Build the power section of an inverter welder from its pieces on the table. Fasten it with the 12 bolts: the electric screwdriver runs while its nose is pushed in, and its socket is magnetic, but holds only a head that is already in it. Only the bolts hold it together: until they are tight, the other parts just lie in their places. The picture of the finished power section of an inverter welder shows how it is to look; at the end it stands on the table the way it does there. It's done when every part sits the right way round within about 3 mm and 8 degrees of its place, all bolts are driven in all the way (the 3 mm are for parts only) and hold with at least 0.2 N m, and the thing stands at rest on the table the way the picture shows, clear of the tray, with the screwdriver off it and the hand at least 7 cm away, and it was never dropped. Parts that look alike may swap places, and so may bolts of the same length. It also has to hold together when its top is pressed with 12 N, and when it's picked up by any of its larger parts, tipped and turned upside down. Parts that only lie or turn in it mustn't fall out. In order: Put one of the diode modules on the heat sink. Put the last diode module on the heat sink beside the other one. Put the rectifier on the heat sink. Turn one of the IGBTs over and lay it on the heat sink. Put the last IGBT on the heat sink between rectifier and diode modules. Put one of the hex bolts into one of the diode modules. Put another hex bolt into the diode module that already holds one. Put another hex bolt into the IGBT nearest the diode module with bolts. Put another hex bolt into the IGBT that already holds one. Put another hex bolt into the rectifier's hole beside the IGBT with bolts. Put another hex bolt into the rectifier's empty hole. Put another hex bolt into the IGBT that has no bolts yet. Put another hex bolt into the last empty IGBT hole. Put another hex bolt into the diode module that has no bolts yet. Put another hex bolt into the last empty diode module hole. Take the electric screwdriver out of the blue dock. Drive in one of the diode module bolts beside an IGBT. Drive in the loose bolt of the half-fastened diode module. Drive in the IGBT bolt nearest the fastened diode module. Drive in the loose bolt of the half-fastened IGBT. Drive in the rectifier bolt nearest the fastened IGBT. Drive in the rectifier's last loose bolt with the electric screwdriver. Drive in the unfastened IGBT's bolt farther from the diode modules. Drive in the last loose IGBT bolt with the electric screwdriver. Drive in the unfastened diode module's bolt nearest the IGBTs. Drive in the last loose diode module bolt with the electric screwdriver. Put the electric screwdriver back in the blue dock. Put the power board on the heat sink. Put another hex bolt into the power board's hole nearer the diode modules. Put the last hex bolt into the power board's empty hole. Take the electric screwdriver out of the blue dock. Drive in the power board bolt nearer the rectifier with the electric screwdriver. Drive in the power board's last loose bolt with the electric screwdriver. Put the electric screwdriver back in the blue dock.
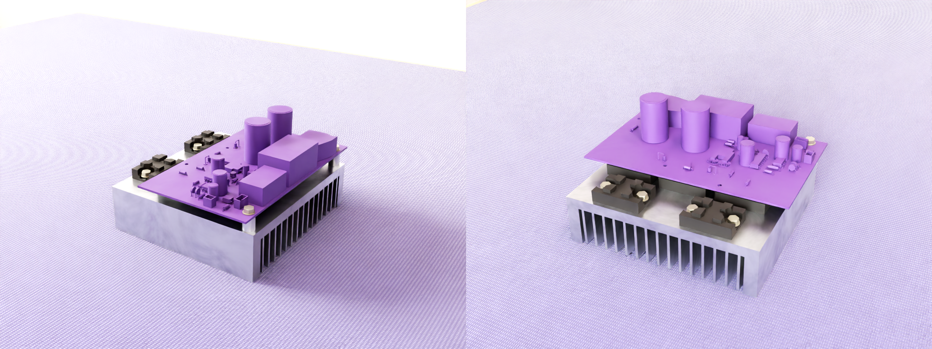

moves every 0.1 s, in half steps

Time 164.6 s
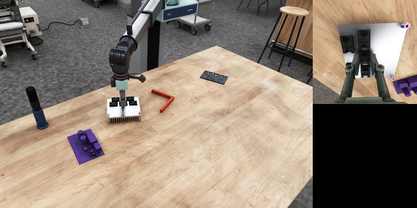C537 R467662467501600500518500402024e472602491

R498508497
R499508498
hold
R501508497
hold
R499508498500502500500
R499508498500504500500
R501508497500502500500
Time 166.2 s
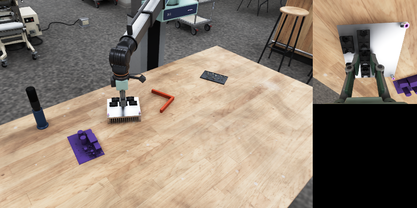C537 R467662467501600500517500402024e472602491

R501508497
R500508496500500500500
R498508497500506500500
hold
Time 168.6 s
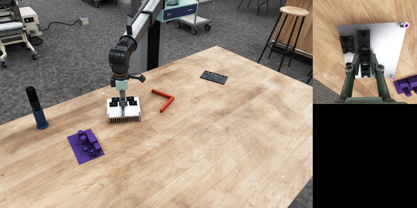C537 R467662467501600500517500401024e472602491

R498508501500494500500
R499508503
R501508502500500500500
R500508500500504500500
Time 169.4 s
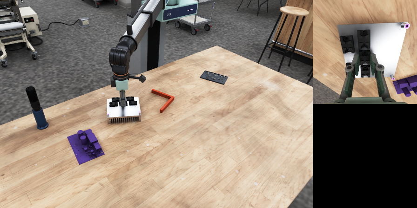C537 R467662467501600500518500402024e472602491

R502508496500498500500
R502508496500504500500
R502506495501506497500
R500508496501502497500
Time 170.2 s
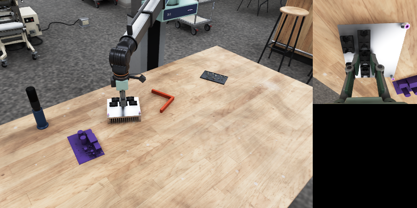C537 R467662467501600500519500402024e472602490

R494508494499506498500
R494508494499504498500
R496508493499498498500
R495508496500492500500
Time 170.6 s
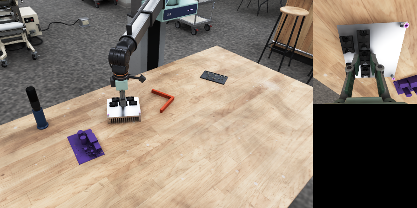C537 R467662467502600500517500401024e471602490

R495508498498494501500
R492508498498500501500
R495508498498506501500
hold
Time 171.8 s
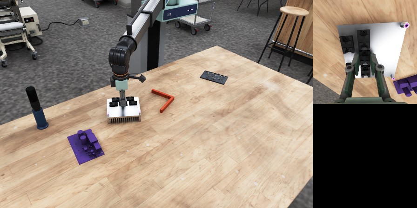C537 R467662467501600500517500401024e472602491

R496508498500494500500
R497508499500496500500
R496508500500502500500
R497508499500506500500
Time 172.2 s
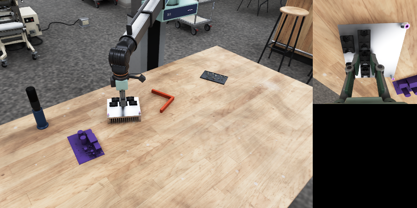C537 R467662467502600500518500402024e471602491

R496508498500504500500
R496508498500498500500
R496508500500494500500
hold
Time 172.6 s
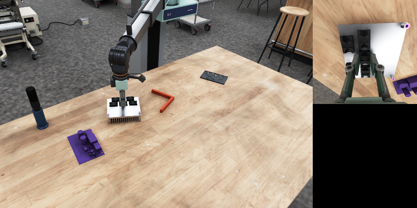C537 R467662467502600500519500402024e471602491

R497508499500502500500
R496508498500506500500
R497508499
R496508500500498500500
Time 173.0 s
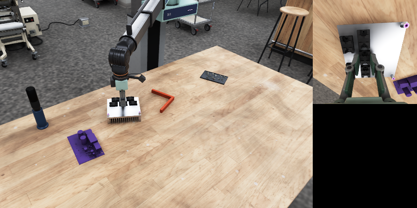C537 R467662467502600500517500401024e471602491

R497508499500494500500
R498508501
R497508499501500502500
R499508498501504502500
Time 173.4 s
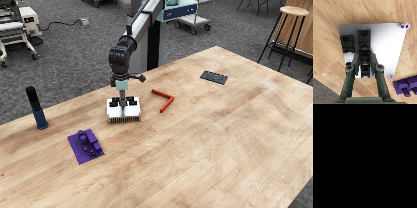C537 R467662467501600500518500402024e471602491

R499508498500506500500
R497508499500500500500
R497506499500496500500
R499508498500494500500
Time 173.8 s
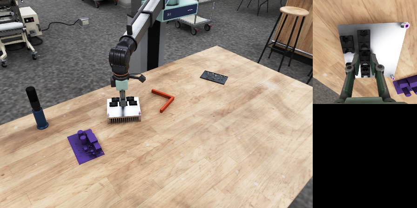C537 R467662467501600500518500402024e472602491

R498508497500498500500
R498508497500504500500
R496508498500506500500
R496508498500502500500
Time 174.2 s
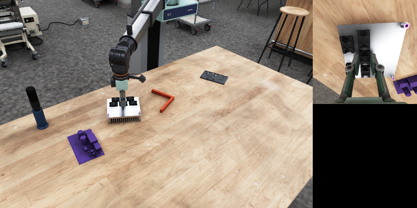C537 R467662467501600500517500401024e472602491

R496508498500496500500
R496508498500492500500
R495508498500496500500
R496508500500502500500
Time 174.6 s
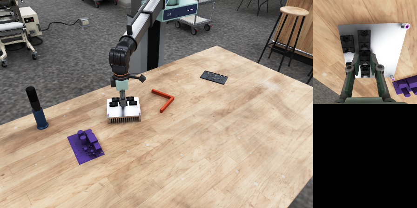C537 R467662467501600500519500402024e472602491

R497508499500506500500
R497508499500504500500
R496508500500498500500
R498508501500494500500
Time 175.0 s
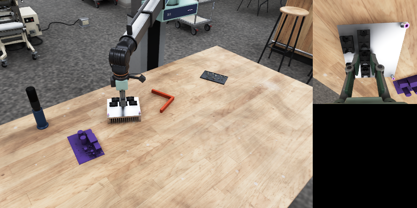C537 R467662467501600500517500402024e472602491

hold
R498508501500502500500
R498508501500506500500
R500508500
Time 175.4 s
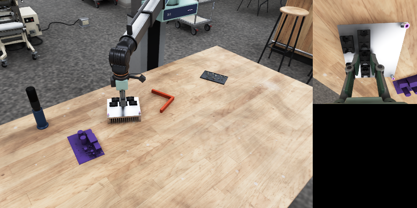C537 R467662467501600500517499402024e472602491

R501508497500500500500
R499508498502494499500
hold
R498508497500498500500
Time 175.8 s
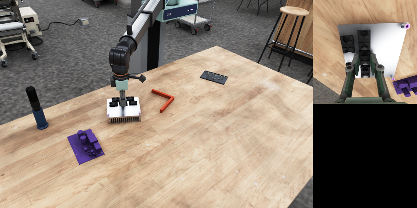C537 R467662467501600500519500402024e472602491

R497508495500504500500
R497508495500506500500
hold
hold
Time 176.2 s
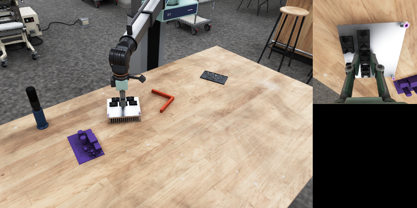C537 R467662467501600500516500401024e472602490

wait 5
R497506495
R497504495500498500500
R498502497500496500500
R498498497
R498496497
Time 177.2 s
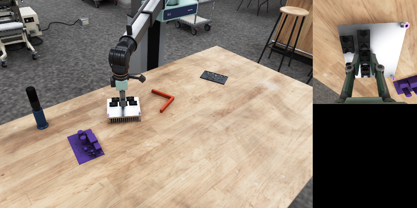C537 R467662467501600501517500402024e472602490

hold
hold
hold
hold
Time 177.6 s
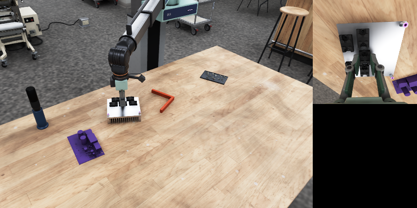C537 R467661467501600500518500402024e471601490

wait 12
R501500502501500502500
R502502503502500503500
R502506503
R501508502
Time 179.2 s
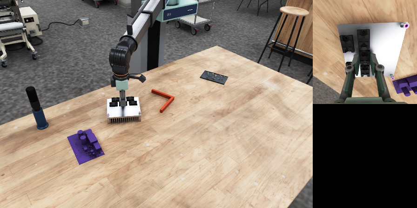C537 R467661467500600501518501402024e472601490

R500512500
R500512500
hold
R499502498
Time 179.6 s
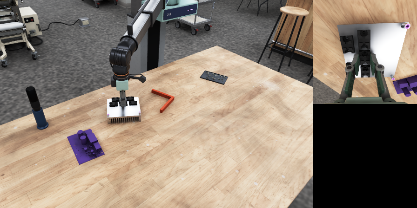C537 R467662467500600501518501402024e472602490

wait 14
R500504500
R500506500
hold
hold
R499508498
R500508500
hold
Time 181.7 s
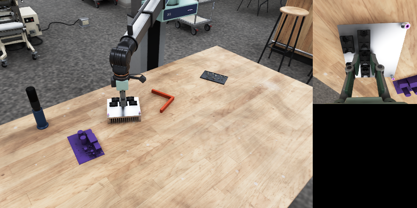C537 R467662467500600501518501402024e472602490

hold
R502508499
R501506497
R498508497
R497508499
R498508501
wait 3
R501506502
R502508503
R503508501
hold
R503508498
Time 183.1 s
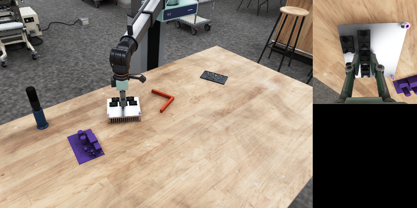C537 R467662467500600500518500402024e472602490

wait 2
R502506496
hold
R502508495
R499508494
hold
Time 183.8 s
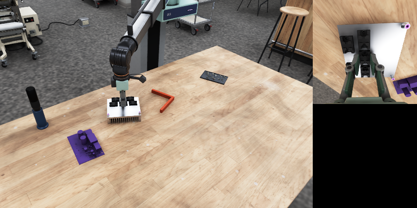C537 R467662467500600501518501402024e473602490

R498508497
hold
R495508496
hold
R495508498
R496508500
hold
R497508502
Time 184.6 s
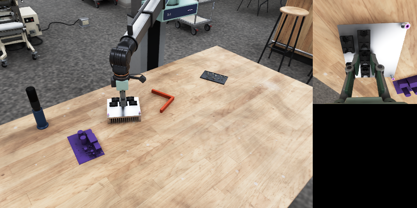C537 R467662467500600501518501402024e472602490

hold
hold
R499508503
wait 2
R501508502
R503508501
hold
R502508499
R501508497
R502508496
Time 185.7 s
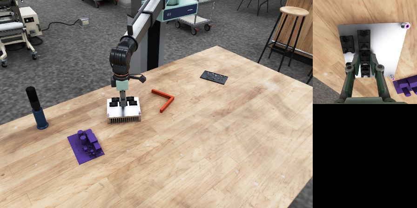C537 R467662467500600501518501402024e472602490

hold
R502508495
R499508494
hold
R498508497
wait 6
R499508498500504500500
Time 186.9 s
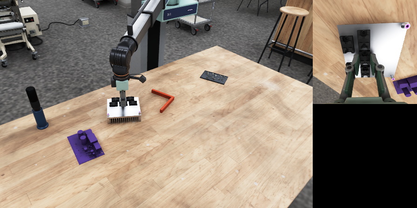C537 R467662467500600501518501402024e472602490

hold
R498508497500498500500
R498508497500494500500
R499508498
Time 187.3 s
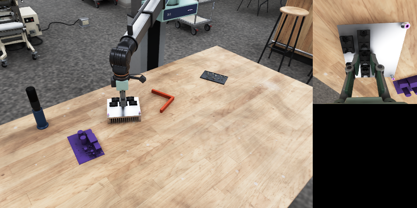C537 R467662467500600501518501402024e472602490

R499508498500498500500
R500508496500504500500
R498508497
R498508497500502500500
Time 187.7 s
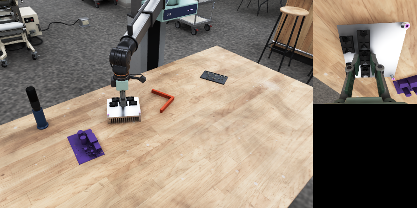C537 R467662467500600501517501401024e472602490

R498508497500496500500
R498508497500494500500
R496508498500496500500
R496508498500502500500
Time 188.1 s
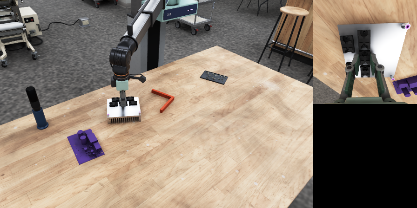C537 R467662467500600501519501402024e472602490

R497508499500506500500
R499508498500504500500
R496508498500498500500
R497508499500494500500
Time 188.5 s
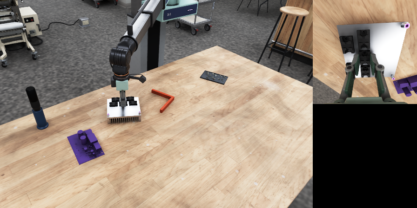C537 R467662467500600501517501401024e472602490

R500508500
R500508500500500500500
R499508498500506500500
R499508498500504500500
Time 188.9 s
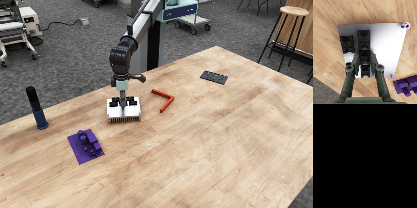C537 R467662467500600500517500402024e472602490

R501508497500498500500
R501508497500494500500
R498508497
R500508496503500501500
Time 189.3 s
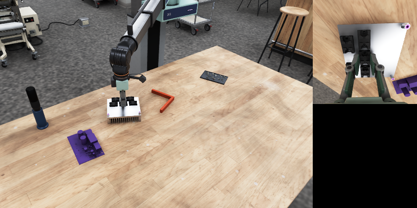C537 R467662467500600500519500402024e472602491

R500508496503506501500
R498508497
R497508495500500500500
R495508496500494500500
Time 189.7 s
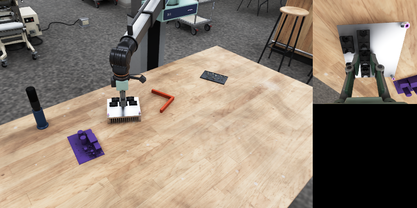C537 R467662467500600501517501401024e472602490

R496508498
R497508499500498500500
R496508498498504501500
R496508500
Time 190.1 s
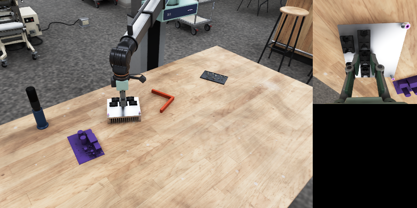C537 R467662467500600501518501402024e472602490

R496508500500502500500
R497508499500496500500
R498508501500494500500
R501508502500496500500
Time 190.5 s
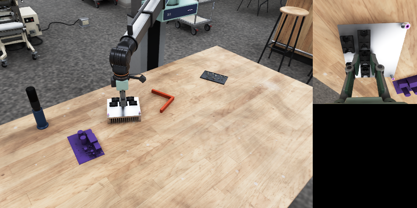C537 R467662467500600500518500402024e472602490

R500508500500502500500
R500508500503506501500
R500508500503504501500
R502508499503498501500
